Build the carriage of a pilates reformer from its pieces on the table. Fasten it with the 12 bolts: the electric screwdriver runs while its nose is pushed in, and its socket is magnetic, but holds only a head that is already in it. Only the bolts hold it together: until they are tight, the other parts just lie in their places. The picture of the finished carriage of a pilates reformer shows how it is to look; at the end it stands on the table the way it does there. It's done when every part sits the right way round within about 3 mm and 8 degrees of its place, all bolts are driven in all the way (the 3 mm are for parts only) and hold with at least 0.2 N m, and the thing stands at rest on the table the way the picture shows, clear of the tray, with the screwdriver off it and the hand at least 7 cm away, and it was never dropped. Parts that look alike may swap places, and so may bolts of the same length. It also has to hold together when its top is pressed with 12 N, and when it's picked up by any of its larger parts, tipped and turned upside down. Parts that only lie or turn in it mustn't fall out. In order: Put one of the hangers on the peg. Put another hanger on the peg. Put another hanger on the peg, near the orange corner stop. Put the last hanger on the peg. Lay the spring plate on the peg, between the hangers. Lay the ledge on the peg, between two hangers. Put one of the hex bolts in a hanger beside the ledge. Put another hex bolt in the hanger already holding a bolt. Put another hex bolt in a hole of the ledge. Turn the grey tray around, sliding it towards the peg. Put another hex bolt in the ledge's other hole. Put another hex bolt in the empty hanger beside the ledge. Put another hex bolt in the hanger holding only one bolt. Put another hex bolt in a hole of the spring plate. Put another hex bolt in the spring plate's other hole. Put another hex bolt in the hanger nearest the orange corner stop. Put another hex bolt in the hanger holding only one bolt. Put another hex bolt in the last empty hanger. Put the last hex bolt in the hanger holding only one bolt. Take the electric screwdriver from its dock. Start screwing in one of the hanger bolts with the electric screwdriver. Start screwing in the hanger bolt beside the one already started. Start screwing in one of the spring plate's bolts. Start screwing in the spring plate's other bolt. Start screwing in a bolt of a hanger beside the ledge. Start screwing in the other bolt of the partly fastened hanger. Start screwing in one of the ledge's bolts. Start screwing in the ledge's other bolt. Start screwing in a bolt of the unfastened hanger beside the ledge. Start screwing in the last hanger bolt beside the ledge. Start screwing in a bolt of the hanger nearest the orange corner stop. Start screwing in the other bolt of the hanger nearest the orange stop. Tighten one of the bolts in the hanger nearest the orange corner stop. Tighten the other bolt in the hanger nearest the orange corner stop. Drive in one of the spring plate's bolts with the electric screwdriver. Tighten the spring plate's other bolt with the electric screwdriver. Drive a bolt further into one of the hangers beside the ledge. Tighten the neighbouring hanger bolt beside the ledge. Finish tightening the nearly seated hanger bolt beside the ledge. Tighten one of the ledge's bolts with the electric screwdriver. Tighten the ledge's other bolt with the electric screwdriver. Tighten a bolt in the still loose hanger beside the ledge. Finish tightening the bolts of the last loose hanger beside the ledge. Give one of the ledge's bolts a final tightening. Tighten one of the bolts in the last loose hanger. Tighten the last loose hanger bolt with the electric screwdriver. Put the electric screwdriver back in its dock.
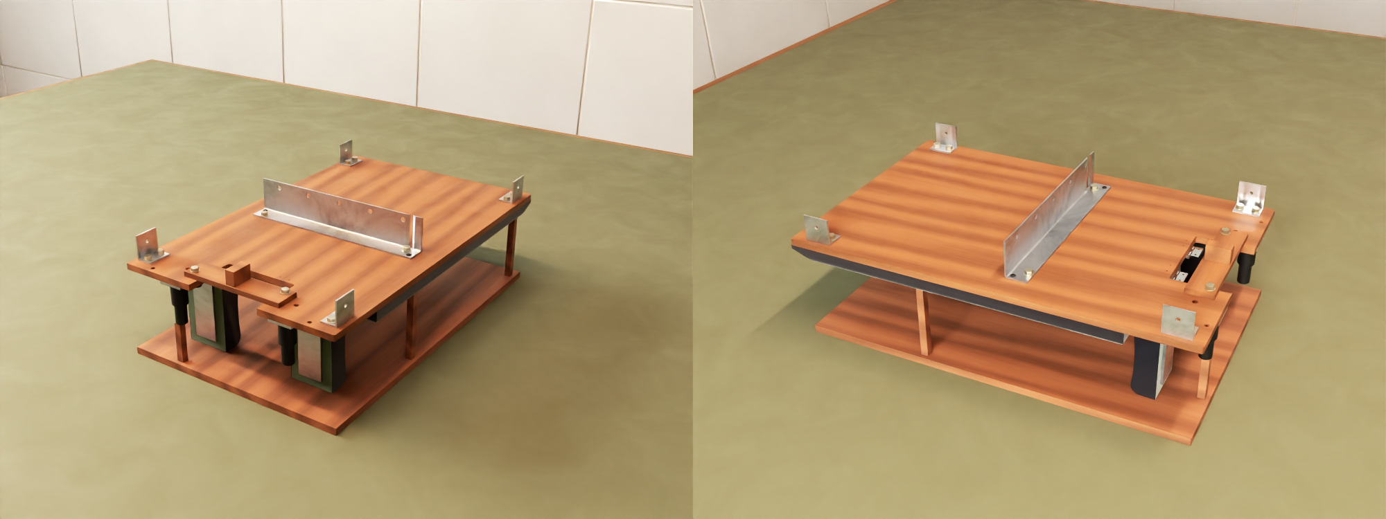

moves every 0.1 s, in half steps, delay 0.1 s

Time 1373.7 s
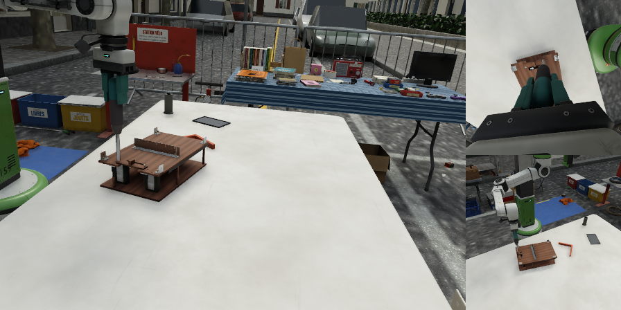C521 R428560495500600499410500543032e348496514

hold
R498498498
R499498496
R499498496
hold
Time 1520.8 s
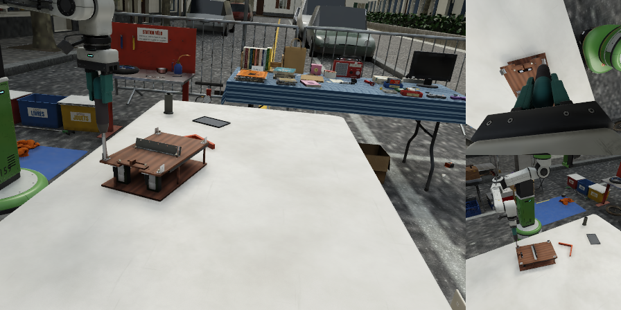C521 R417561499501600501409500542032e337495517

hold
hold
hold
hold
hold
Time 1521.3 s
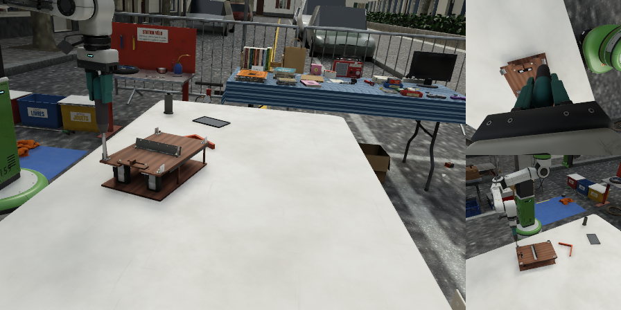C521 R417561499501600501409500542032e337495516

hold
hold
hold
hold
hold
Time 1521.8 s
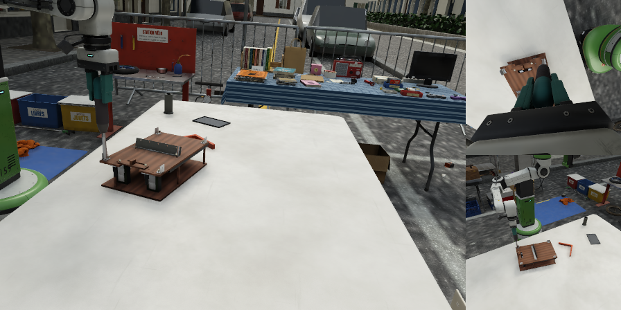C521 R417561499501600501409500542032e337495516

hold
hold
hold
hold
hold
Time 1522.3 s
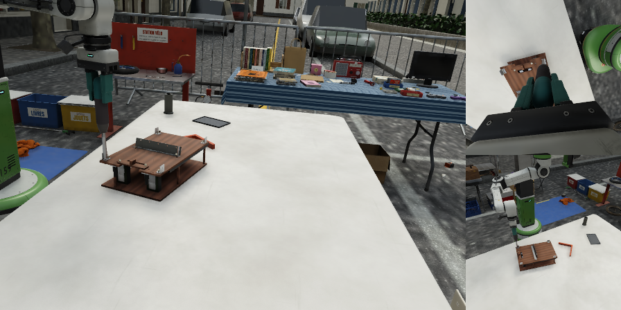C521 R417561499501600501409500542032e337495517

hold
hold
hold
hold
hold
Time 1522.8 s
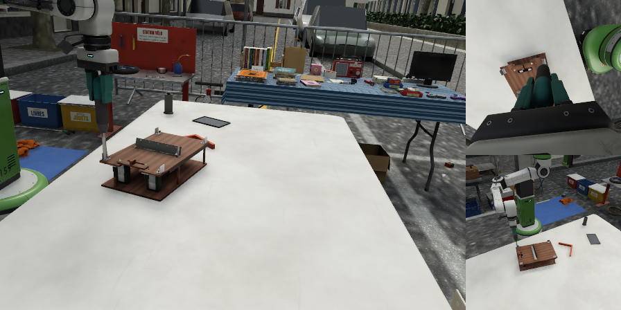C521 R417561499501600501409500542032e337495516

hold
hold
hold
hold
hold
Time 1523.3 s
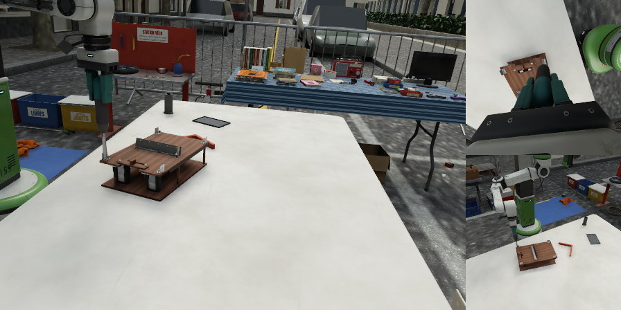C521 R417561499501600501409500542032e337495516

hold
hold
hold
hold
hold
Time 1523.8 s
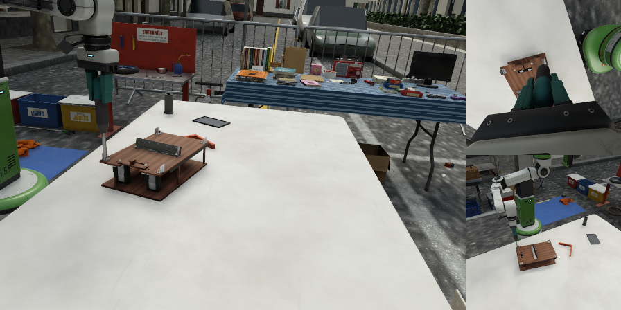C521 R417561499501600501409500542032e337495516

hold
hold
hold
hold
hold
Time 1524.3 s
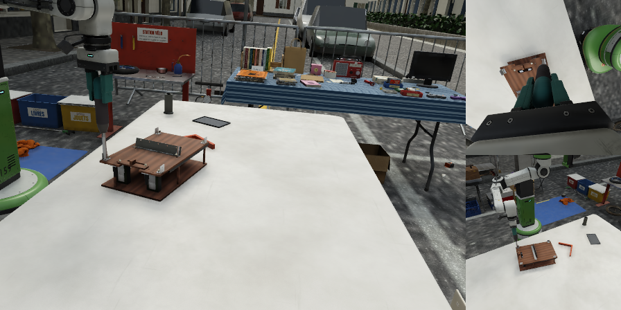C521 R417561499501600501409500542032e337495517

hold
hold
hold
hold
hold
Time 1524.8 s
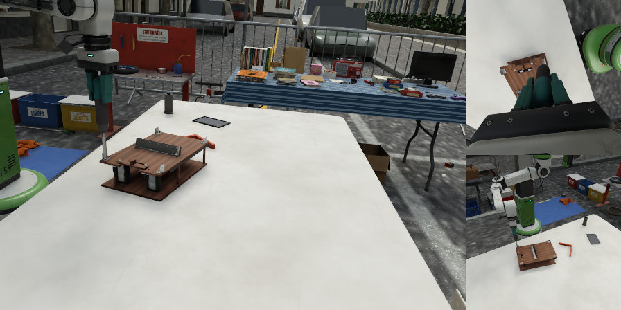C521 R417561499501600501409500542032e337495516

hold
hold
hold
hold
hold
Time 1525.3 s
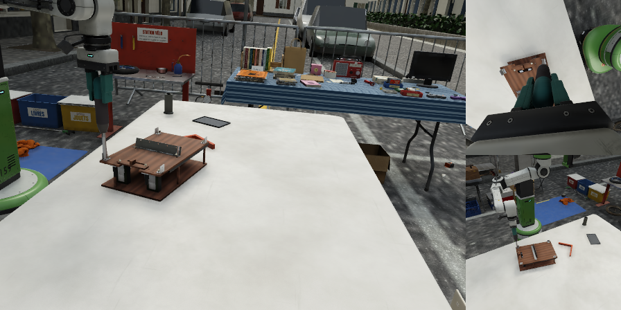C521 R417561499501600501409500542032e337495517

hold
hold
hold
hold
hold
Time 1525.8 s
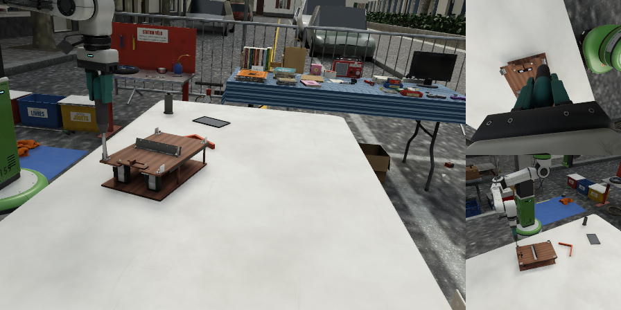C521 R417561499501600501409500542032e337495516

hold
hold
hold
hold
hold
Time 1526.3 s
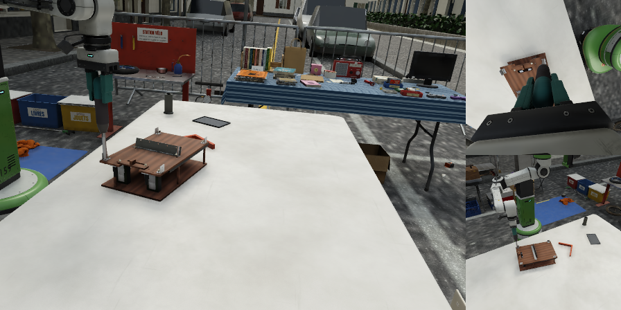C521 R417561499501600501409500542032e337495516

hold
hold
hold
hold
hold
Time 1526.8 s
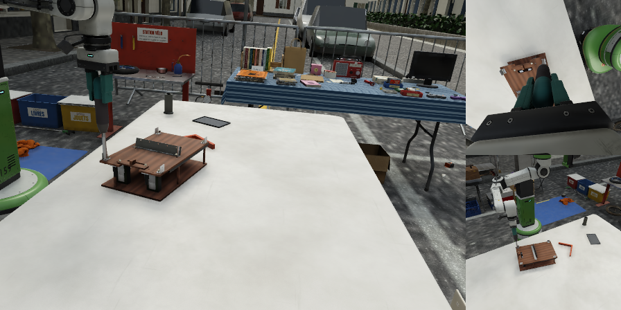C521 R417561499501600501409500542032e337495516

hold
hold
hold
hold
hold
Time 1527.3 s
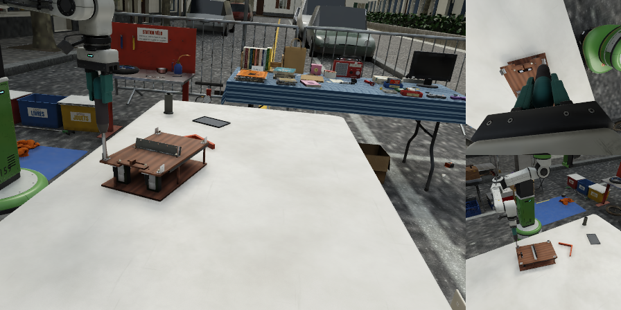C521 R417561499501600501409500542032e337495516

hold
hold
hold
hold
hold
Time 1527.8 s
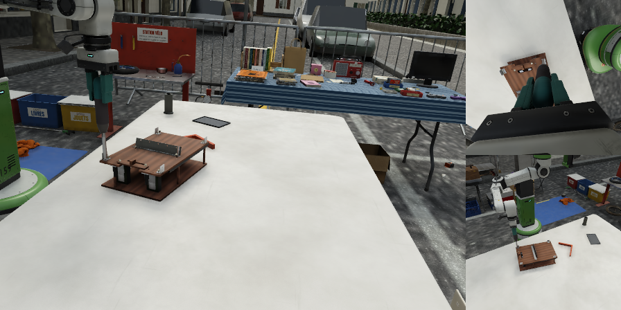C521 R417561499501600501409500542032e337495516

hold
hold
hold
hold
hold
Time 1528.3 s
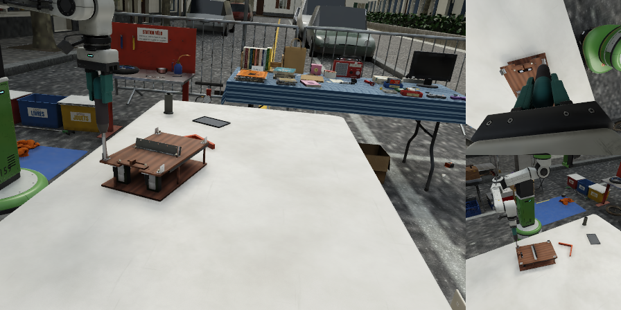C521 R417561499501600501409500542032e337495516

hold
hold
hold
hold
hold
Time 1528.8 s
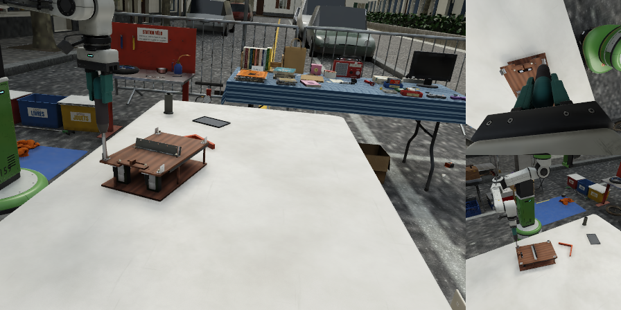C521 R417561499501600501409500542032e337495516

hold
hold
hold
hold
hold
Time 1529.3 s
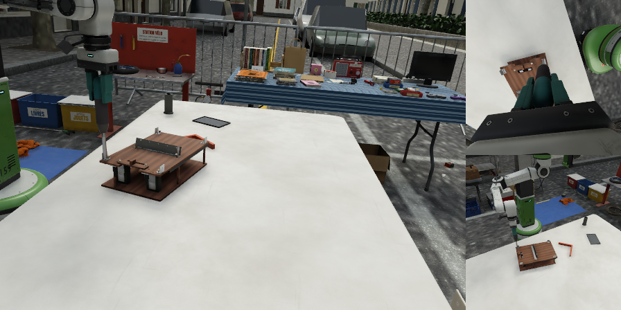C521 R417561499501600501409500542032e337495516

hold
hold
R500498500
R498494500
R498488500
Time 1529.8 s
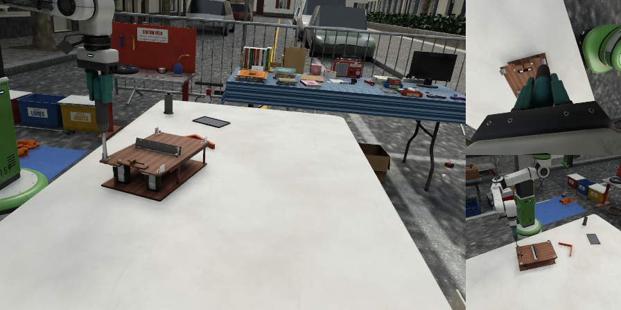C521 R417561499501600501409500542032e337495516

R500478498
R502466498
R504462501
R507462509500496500500
R511468520500490500500
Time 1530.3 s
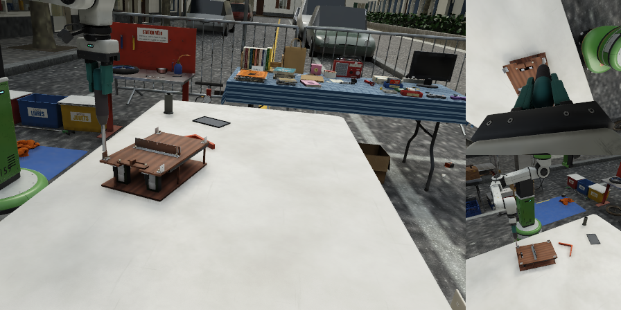C521 R418554499500600501409500542032e337491516

R520478536500480500500
R529490554500472500500
R533500567500466500500
R534504573500462500500
R532504573500462500500
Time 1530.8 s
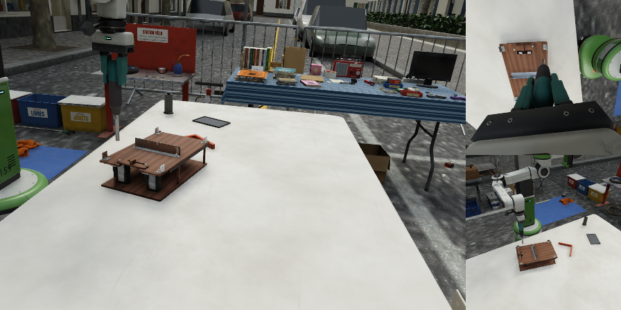C521 R424551510500600500403500523032e342489514

R533504569502466500500
R527504557502472500500
R519504542500478500500
R512502524500486498500
R505500509
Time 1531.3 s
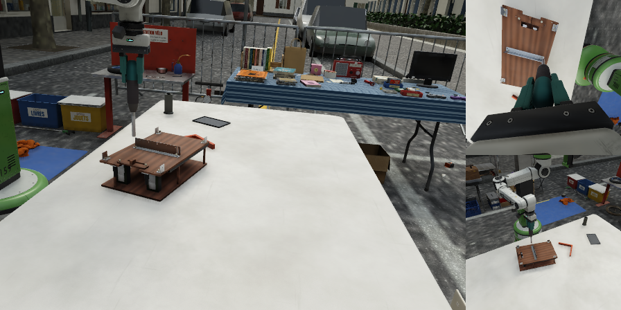C521 R432553527500600500400500492032e351490513

hold
hold
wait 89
R501496504
R502494513500496500500
R504492525500488500500
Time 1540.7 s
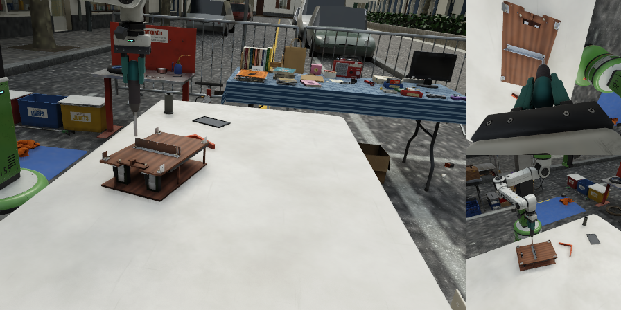C521 R432553528500600501400500491032e351490513

R509496544500482500500e522506500
R514500559500476500500
R516504572500472500500
R517506578500468500500
R517502580500468500500
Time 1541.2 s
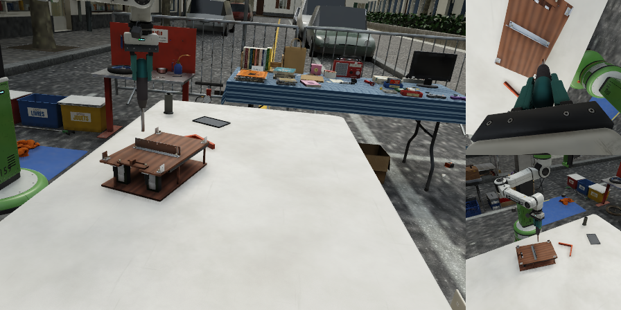C521 R436554543500600501405500470032e358491512

R517498576500468500500
R516496572500470500500
R513500563500474500500
R511504544500482500500
R507506528502488500500
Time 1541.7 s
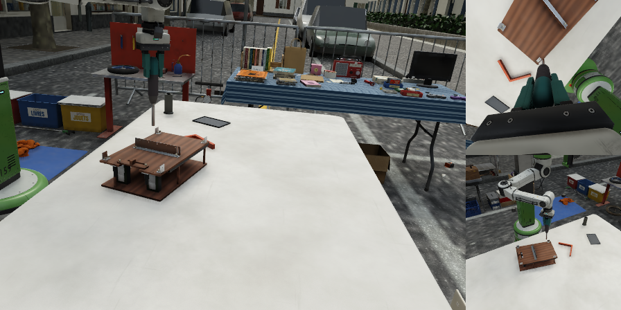C521 R440554560500600500415500447032e373492513

R504502513
hold
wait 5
R500498502
hold
hold
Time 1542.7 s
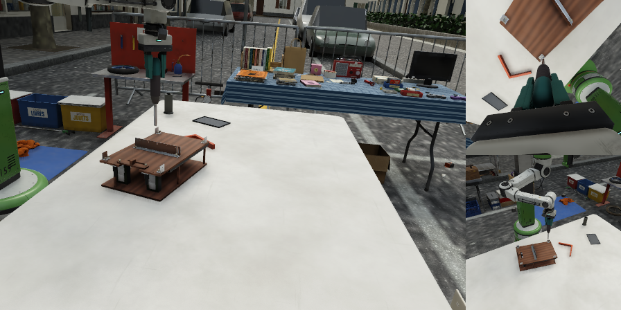C521 R441555564500600501418500443032e376492513

hold
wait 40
R502498500498500502500
R517498507489500506500
R533500518482500511500
R536508527477500514500
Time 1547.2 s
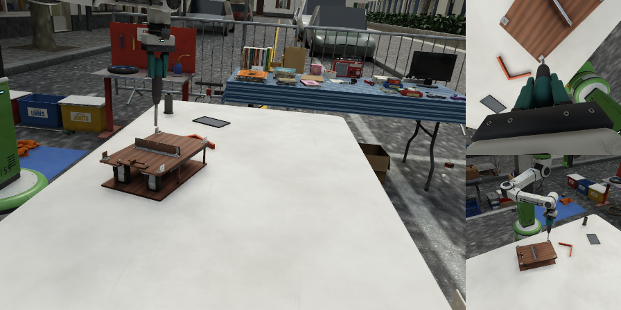C521 R443556565496600496418494443032e380491514

R527516529477500514500
R515518521486500510500
R503518509e519516509
R498512500
R500504500
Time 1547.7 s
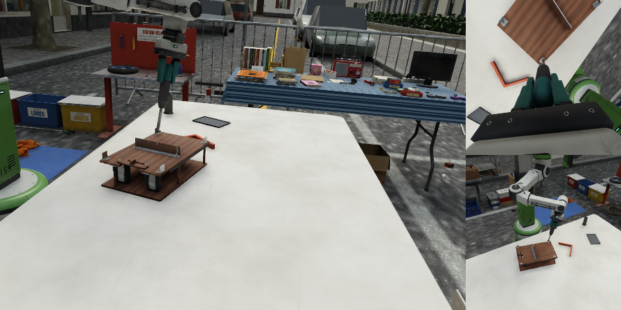C521 R448561570487598483419480445032e400491520

R502500500
R500502500
hold
hold
hold
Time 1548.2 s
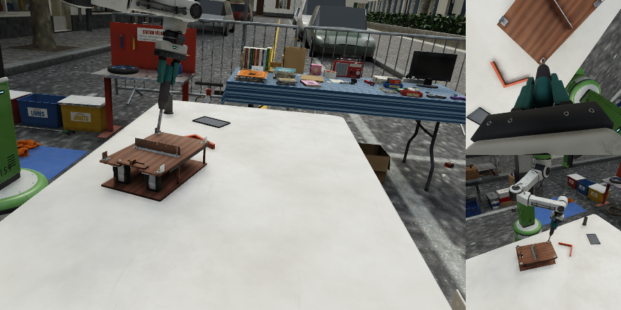C521 R448561570487598483419480445032e400492520

hold
hold
hold
hold
R495500495503500496500
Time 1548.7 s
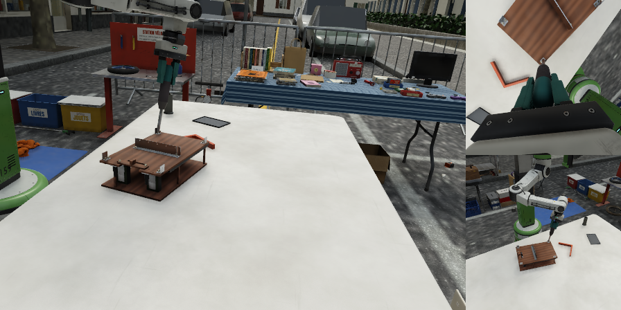C521 R448561570487598483419480445032e400492520

R489498484509500493500
R484496477514500490500
R480498474516500489500
R480500476514500490500
R482500477514500490500
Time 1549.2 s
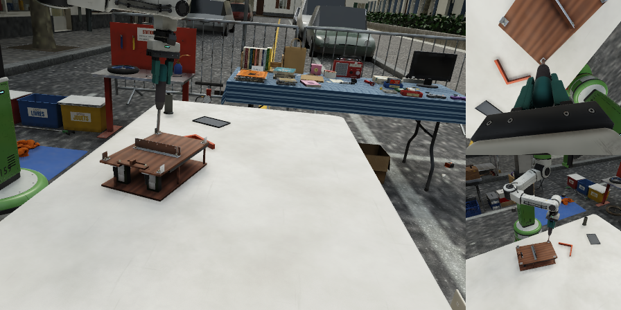C521 R445560565496600494418493443032e387493516

R487502483511500494500
R493502491505500497500
hold
R498502502
hold
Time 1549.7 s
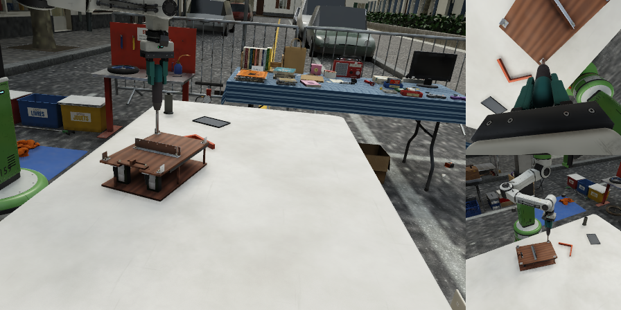C521 R443560562500600499418500443032e377495514

hold
hold
R500498500500492500500
R498498500502460502500
R498496500502428502500
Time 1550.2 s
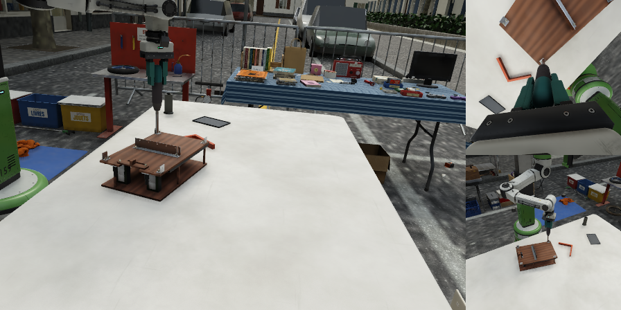C521 R443561562500600500422500438032e376495514

R500496500500412500500
R502496502500420500500
R502496500500484502500
R502496502500554500500
R500496502500586500500e493528505
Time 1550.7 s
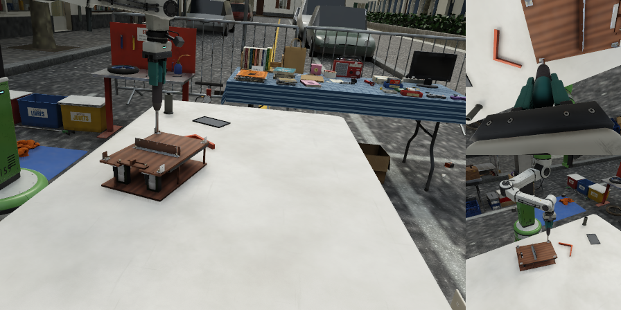C521 R443560562499600500461500408032e378490513

R498498502500586500500
R500496502500554500500
R500494500500526500500
R500492498500542500500
R498496498500566500500
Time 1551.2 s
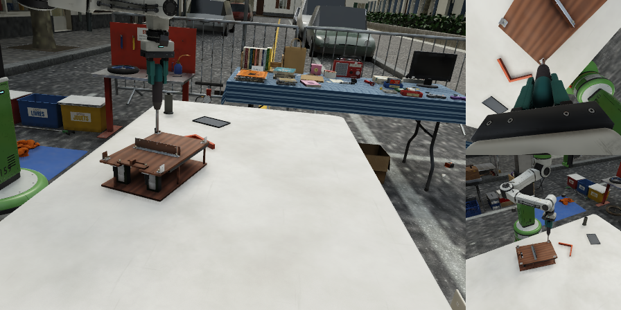C521 R443560562499600500417500444032e377495514

R500500500500550500500
R502502500500512500500
R502502500500464500500
R500498500500432500500
R500494500500448500500
